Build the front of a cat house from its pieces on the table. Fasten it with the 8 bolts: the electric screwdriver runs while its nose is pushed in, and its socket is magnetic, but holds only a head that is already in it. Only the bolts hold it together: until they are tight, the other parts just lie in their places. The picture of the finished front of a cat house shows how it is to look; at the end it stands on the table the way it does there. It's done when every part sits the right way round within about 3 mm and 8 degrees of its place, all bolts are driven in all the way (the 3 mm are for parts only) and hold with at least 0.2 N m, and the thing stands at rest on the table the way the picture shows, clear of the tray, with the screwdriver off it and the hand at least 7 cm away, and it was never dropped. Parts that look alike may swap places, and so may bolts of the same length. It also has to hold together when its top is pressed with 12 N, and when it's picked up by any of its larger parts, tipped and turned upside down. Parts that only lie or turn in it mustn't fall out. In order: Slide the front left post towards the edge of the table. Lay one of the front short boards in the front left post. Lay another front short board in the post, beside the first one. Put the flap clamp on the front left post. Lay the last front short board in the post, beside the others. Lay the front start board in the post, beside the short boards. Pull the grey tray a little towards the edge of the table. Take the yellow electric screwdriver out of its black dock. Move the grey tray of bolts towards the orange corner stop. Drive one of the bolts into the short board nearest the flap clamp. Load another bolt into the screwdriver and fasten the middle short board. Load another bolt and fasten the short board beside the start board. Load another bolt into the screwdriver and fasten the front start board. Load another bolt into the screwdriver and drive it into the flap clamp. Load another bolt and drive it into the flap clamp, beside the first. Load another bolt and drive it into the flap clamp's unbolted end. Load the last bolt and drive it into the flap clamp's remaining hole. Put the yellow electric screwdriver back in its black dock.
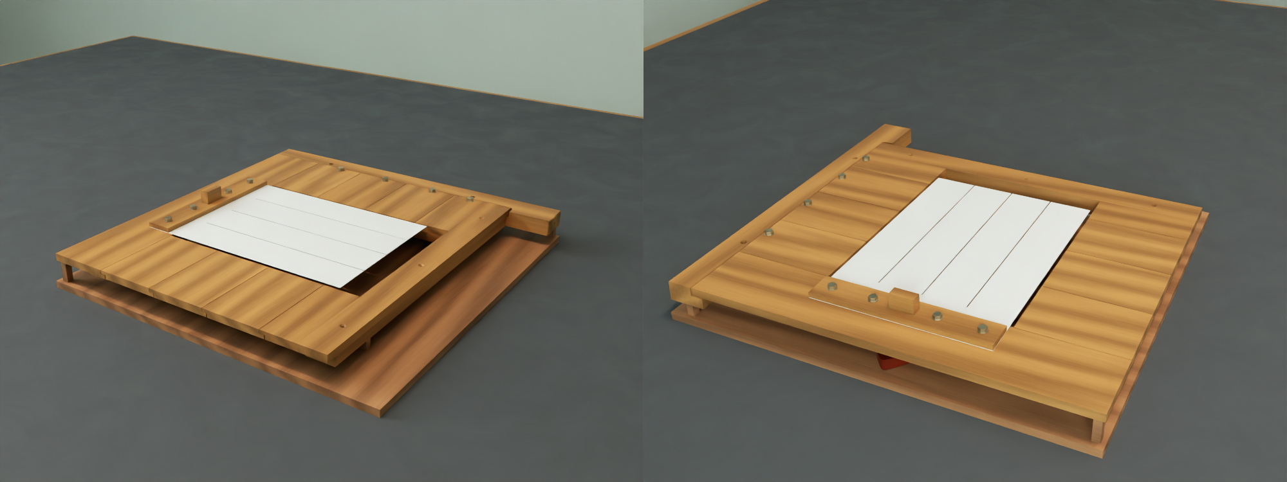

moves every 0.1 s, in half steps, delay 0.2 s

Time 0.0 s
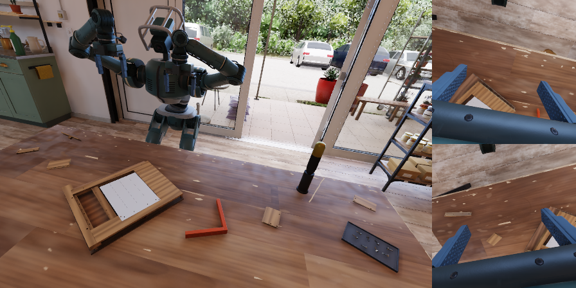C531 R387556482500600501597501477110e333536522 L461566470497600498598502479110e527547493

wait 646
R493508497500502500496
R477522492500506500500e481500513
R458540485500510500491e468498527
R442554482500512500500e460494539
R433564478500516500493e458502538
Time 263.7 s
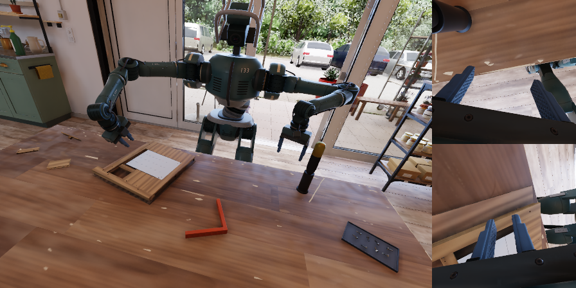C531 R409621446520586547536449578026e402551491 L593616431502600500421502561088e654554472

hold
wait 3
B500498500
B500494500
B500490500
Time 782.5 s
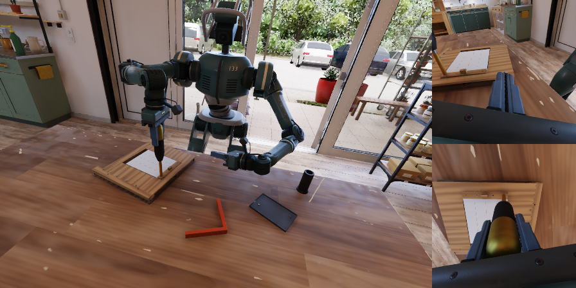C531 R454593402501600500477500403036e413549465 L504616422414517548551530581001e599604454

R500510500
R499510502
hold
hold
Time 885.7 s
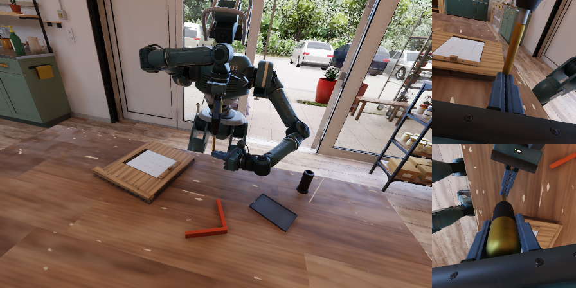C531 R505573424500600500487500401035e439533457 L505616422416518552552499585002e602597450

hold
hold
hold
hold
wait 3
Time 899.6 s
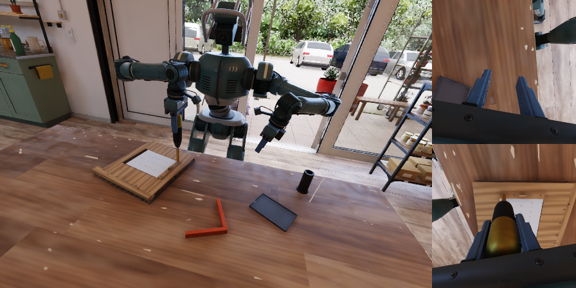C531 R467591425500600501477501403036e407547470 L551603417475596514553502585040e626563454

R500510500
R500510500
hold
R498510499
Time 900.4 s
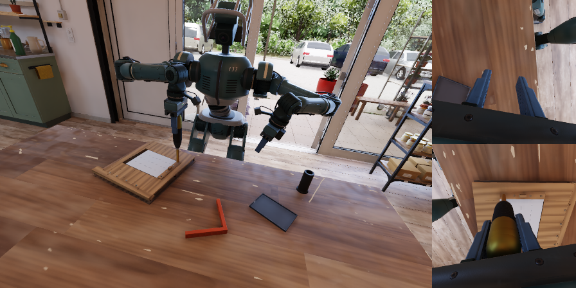C531 R467592425500600501477501403036e407548470 L551602417475596514553502585040e626563454

hold
hold
R500510500
hold
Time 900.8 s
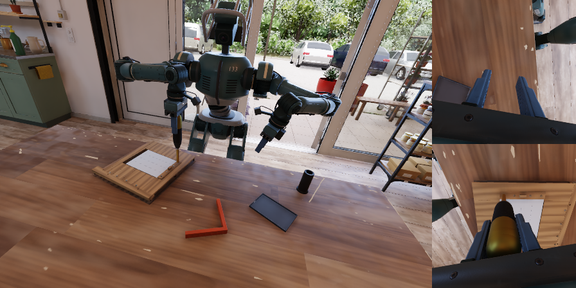C531 R467592426500600501477501403036e407548470 L551602417475596514553502585040e626563454

hold
hold
hold
hold
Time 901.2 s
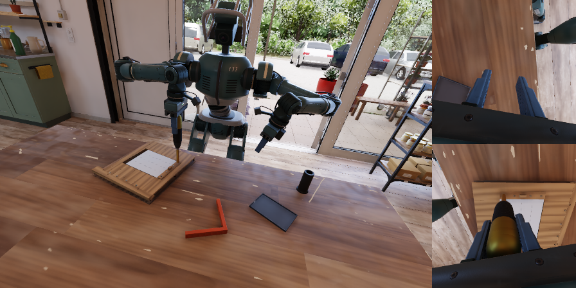C531 R467592426500600501477501403036e407548470 L551602417475596514553502585040e626563454

hold
R501510498
hold
hold
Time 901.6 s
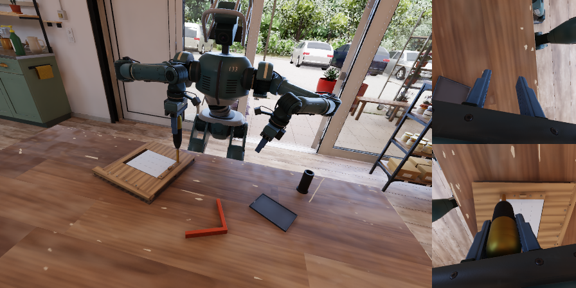C531 R467593426500600501477501403036e407548470 L551602417475596514553502585040e626563454

hold
R499510502
hold
R498510499
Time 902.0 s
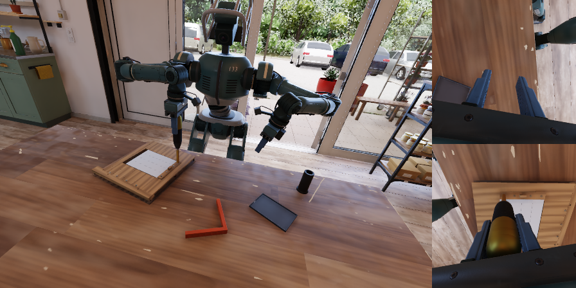C531 R467593425500600501477501403036e407548470 L551602417475596514553502585040e626563454

hold
R500510500
hold
hold
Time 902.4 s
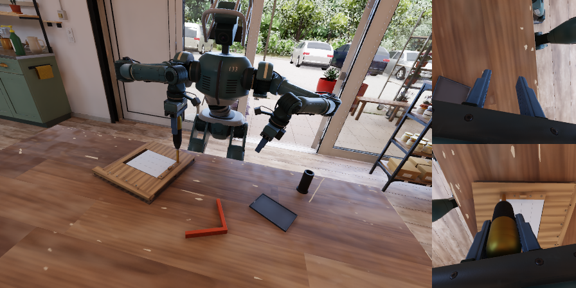C531 R467593425500600501477501403036e407548470 L551602417475596514553502585040e626563454

hold
hold
hold
hold
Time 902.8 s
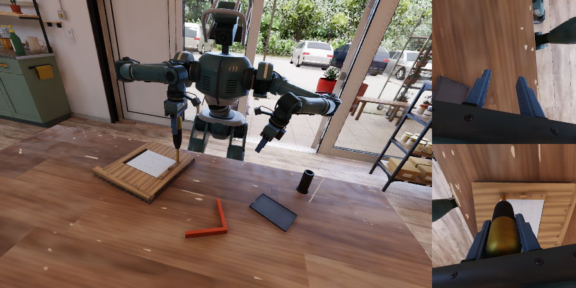C531 R467593426500600501477501403036e407548470 L551602417475596514553502585040e626563454

hold
hold
hold
hold
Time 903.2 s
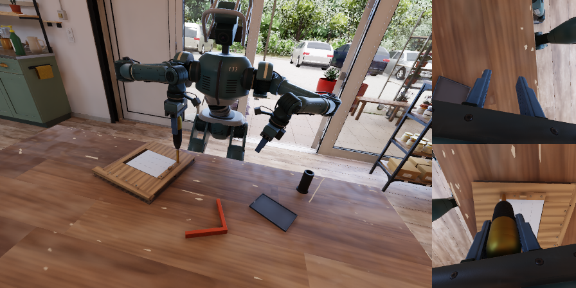C531 R467593426500600501477501403036e407548470 L551602417475596514553502585040e626563454

hold
hold
R500506500
R500500500
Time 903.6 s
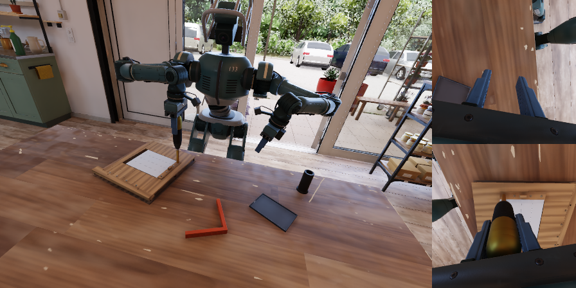C531 R467593426500600501477501403036e407548470 L551602417475596514553502585040e626563454

R500496500500498500500
R502498501500496500500
R502500501500494500500
hold
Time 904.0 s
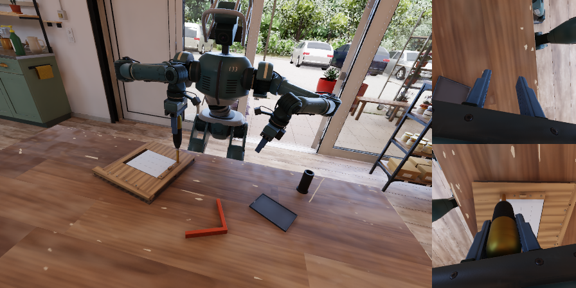C531 R467592426500600501477501403036e407548470 L551602417475596514553502585040e626563454

R500496500
R501486498
R501480498
hold
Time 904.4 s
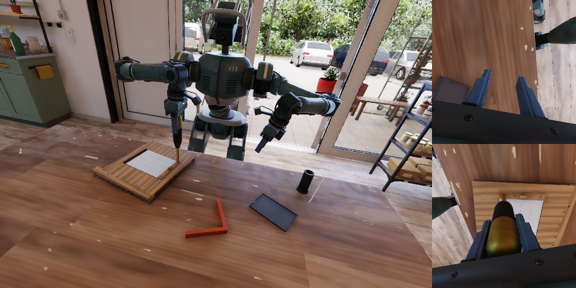C531 R467592426500600501480501402036e407548470 L551602417475596514553502585040e626563454

hold
hold
hold
hold
hold
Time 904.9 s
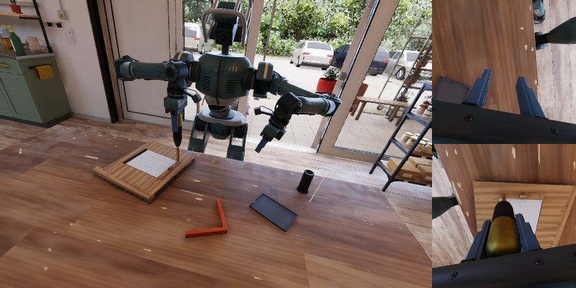C531 R467590425500600501480501402036e408547470 L551602417475596514553502585040e626563454

hold
hold
hold
hold
hold
hold
hold
hold
hold
hold
hold
hold
hold
hold
hold
hold
hold
hold
hold
hold
hold
hold
hold
hold
hold
hold
hold
hold
hold
hold
hold
hold
hold
hold
hold
hold
hold
hold
hold
hold
hold
hold
hold
hold
hold
hold
hold
hold
hold
hold
hold
hold
hold
hold
hold
hold
hold
hold
hold
hold
hold
hold
hold
hold
hold
hold
hold
hold
hold
hold
R500496500
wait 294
R500480500
R499460502
R499436502e504464502
R499424502e504442506
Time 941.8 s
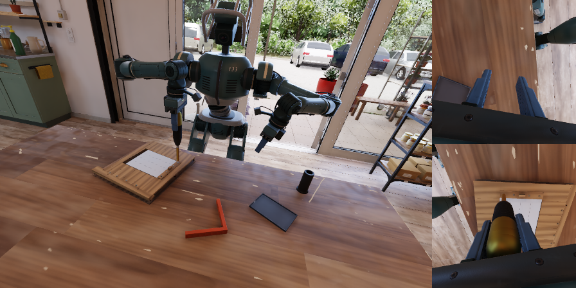C531 R467588425500600501480501402036e408546470 L551603417475596514553502585040e626563454

R509418513e507432510
R525428532e509434513
R532450539498500499500
R530470534e506470505
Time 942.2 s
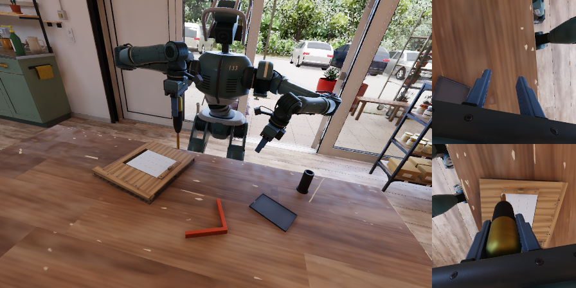C531 R468573427500600501480501402035e409536471 L551603417475596514553502585040e626563454

R518488522
R507494508
hold
hold
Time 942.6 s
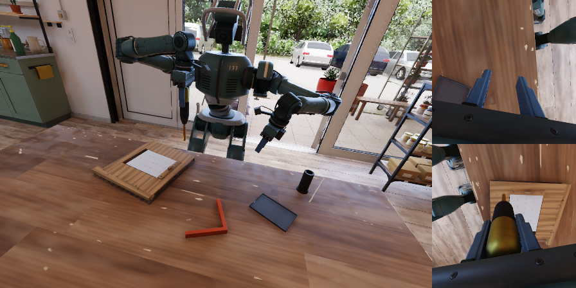C531 R473567433501600500480500402036e410529472 L551602417475596514553502585040e626563454

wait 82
B500501500
B500504500
B500507500
B500509500
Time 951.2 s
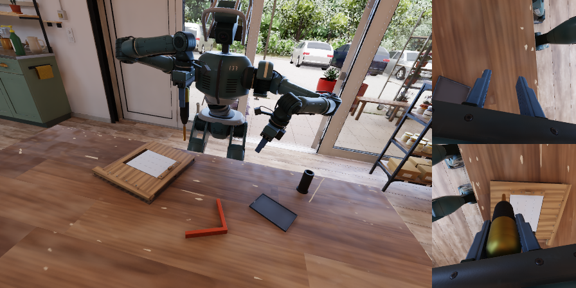C531 R473567433501600500480500402035e410529472 L551602417475596514553502585040e626563454

B500512500
B500515500
B500517500
B500519501
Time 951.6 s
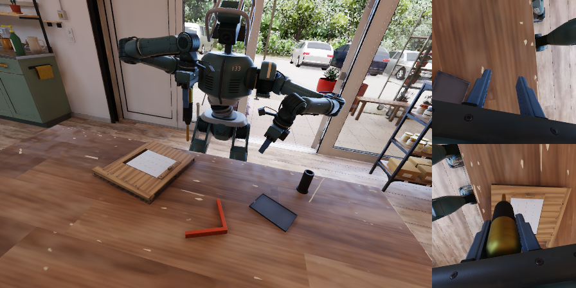C531 R477567432501600500480500402035e414529471 L555602416475596514553502585040e630563453

B500522501
B501524500
B501527500
B500529500
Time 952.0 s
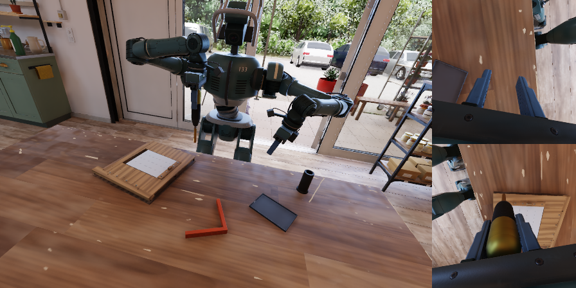C531 R486567430501600500480500402035e422529469 L564602414475596514553502585040e638563452

B500530501
B500532501
B500534501
B500536500
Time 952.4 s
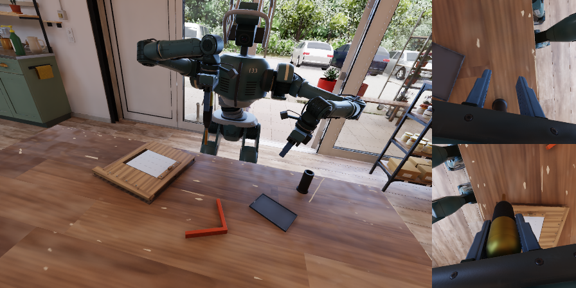C531 R498567428501600500480500402035e433529466 L576602412475596514553502585040e649563449

B501537500
B501538501
B501539501
B500539501
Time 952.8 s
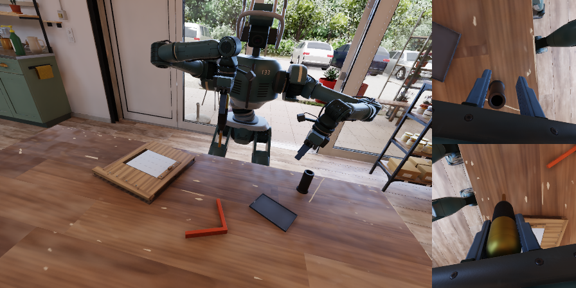C531 R511567425501600500480500402035e448529463 L589602409475596514553502585040e664563446

B500541500
B500541500
B500542500
B500542501
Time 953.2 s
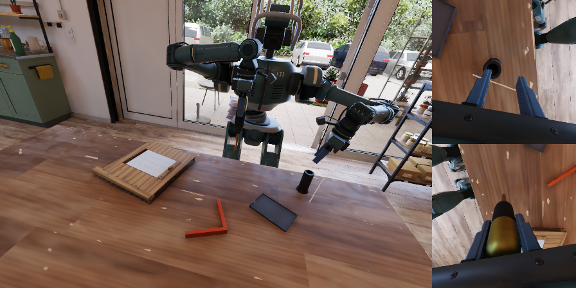C531 R529567420501600500480500402035e464529459 L607602404475596514553502585040e680563442

B501541501
B501541501
B501541501
B500540501
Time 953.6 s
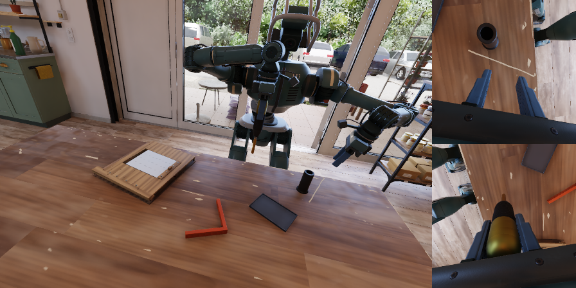C531 R546567416501600500481500402035e481529455 L625602400474596514552502585040e698563439

B500540500
B500539500
B500538500
B500536501
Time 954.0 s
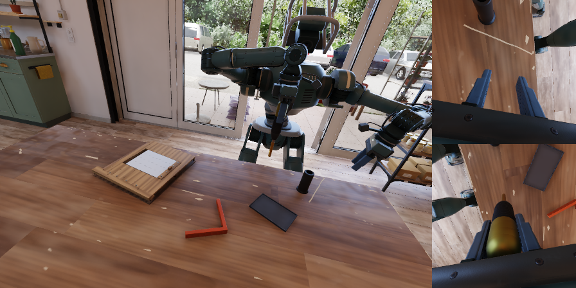C531 R563567412501600500481500402035e498529451 L641602397474596514552502585040e714563435

B501535501
B501533501
R500498500 B500531500
B500530500
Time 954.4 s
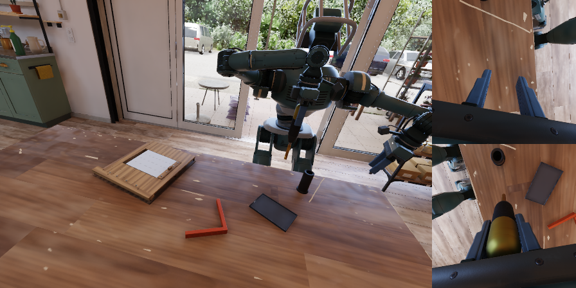C531 R578567409501600500481500402035e513529447 L656602393474596514552502585040e729563432

B500528500
B500526501
B500523501
B501521500
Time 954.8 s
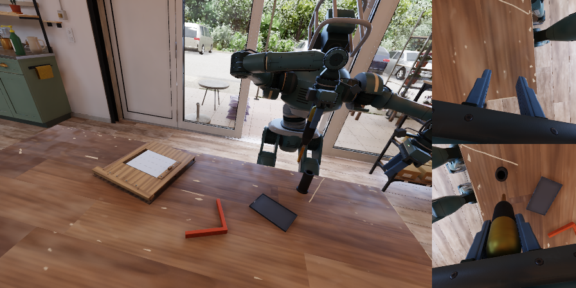C531 R590567406501600500481500402035e525529444 L668603391474596514552502585040e742563429

B501518500
B500516500
B500513500
B500511500
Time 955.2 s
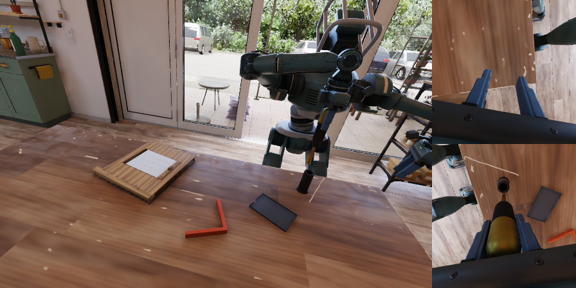C531 R598568404501600500481500402035e534529442 L677603389474596514552502585040e751563427

B500508501
B500505501
B500503500
hold
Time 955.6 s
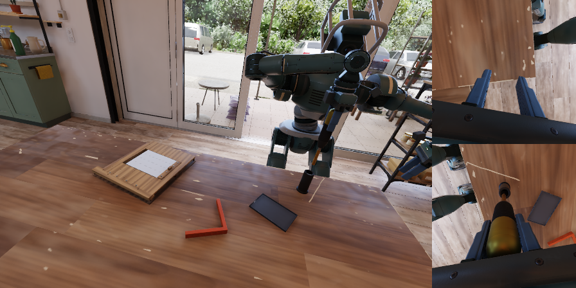C531 R602568403501600500481500402035e539529441 L681603388474596514552502586040e755563426

hold
hold
hold
hold
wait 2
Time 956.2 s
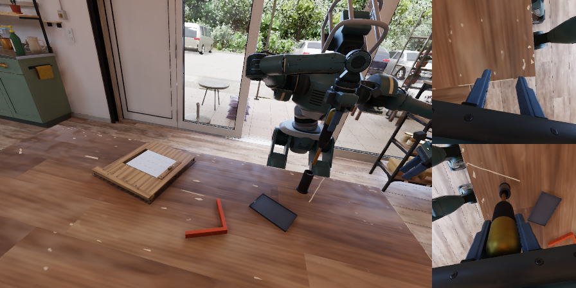C531 R603567403501600500481500402035e540529441 L681603388474596514552502586040e756563426

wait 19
R500498500
R498508499
R496522498
R494536499
R494544499
R496550498
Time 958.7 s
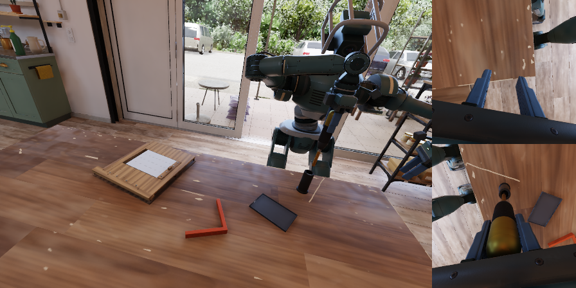C531 R603570403501600500481500402035e539530441 L681603388474596514552502586040e756563426

R496558498
R498564499
R499566502
R501560503
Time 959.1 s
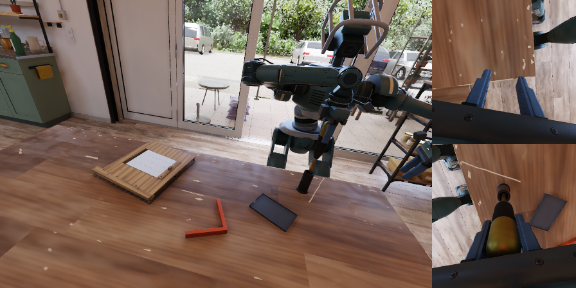C531 R602581402501600500481500402035e537536440 L681603388474596514552502586040e756563426

R501556503
R500540500
R501526503
R502514501
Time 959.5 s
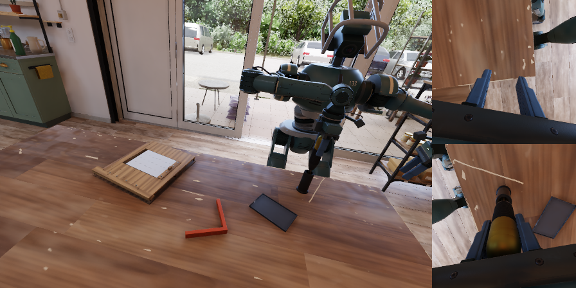C531 R602594403501600500481500402035e536542440 L681603388474596514552502586040e756563426

R500512500
R500508500
hold
hold
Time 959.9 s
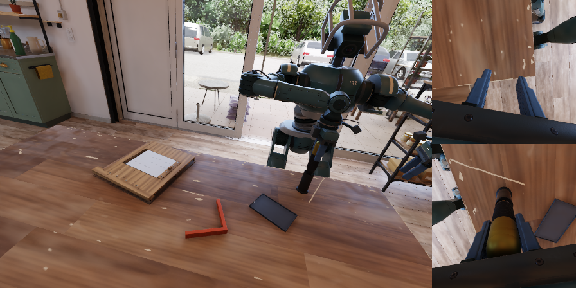C531 R602599403501600500481500402035e536545439 L681603388474596514552502586040e756563426

hold
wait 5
R500500500501500498526
hold
hold
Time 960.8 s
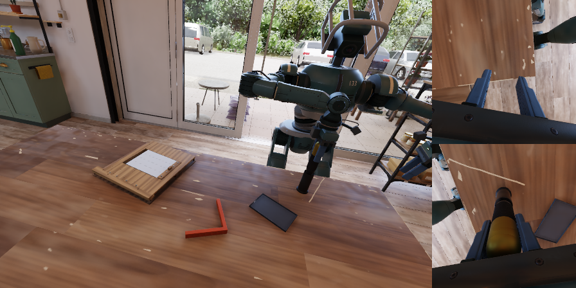C531 R602600403500600500481500402035e536545439 L681603388474596514552502586040e756563426

R500500500502500501500
hold
hold
hold
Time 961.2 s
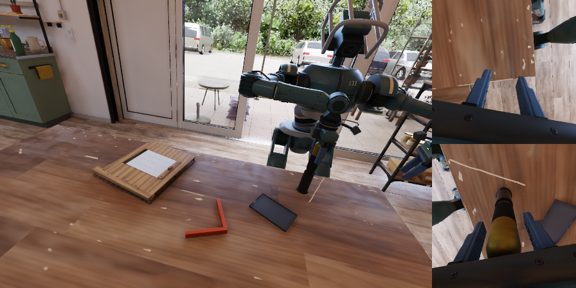C531 R602600403501600500481500402062e536545440 L681603388474596514552502586040e756563426

R500486500
R500466500
R499444502e502466505
R498426504
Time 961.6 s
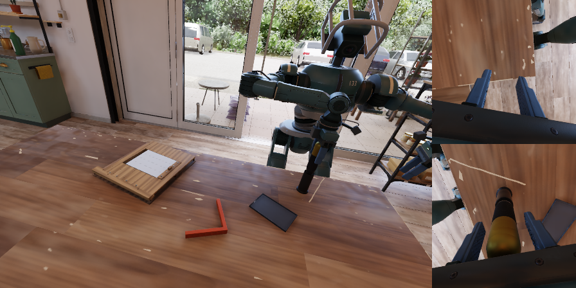C531 R602599403501600501481501402061e536545439 L681603388474596514552502586040e756563426

R500416500
R501414494
R503428495
R503446499
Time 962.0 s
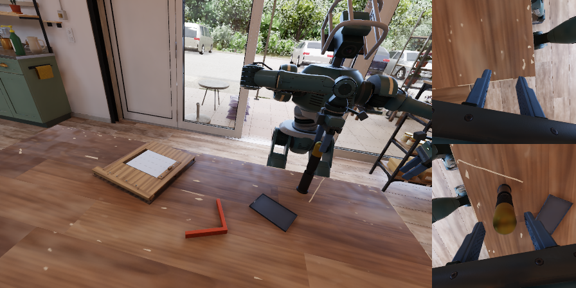C531 R602584403501600500481500402061e537537441 L681602388474596514552502586040e756563426

R502470501
hold
hold
R500500500
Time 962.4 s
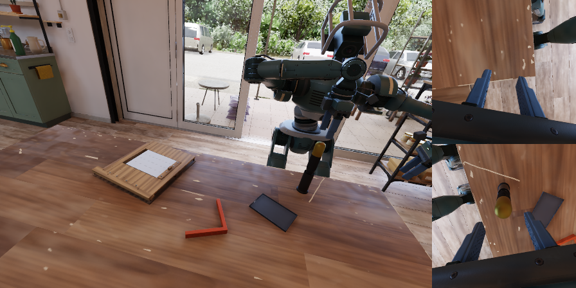C531 R602572403501600500481500402061e539532441 L681602388474596514552502586040e756563426

hold
hold
hold
hold
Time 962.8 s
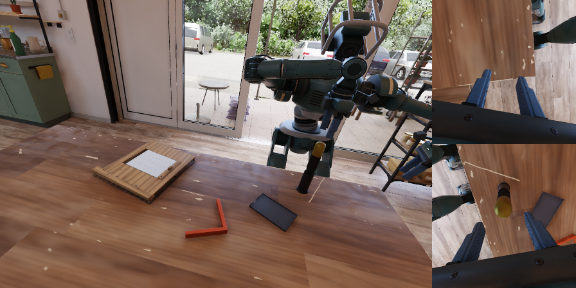C531 R602572403501600500481501402061e539532441 L681602388474596514552502586040e756563426

hold
hold
hold
hold
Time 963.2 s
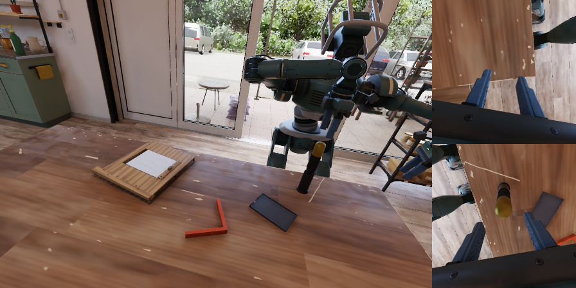C531 R602572403501600500481501402061e539532441 L681603388474596514552502586040e756563426

done
